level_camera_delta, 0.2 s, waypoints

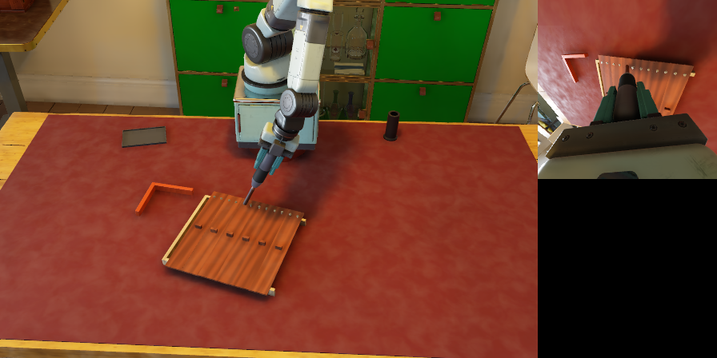R -15 954 1195, -38 92 5, 91 38 -13, 34. Camera 1129, 0 64 77, 100 1 0

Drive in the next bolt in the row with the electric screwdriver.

R500494501500500501467
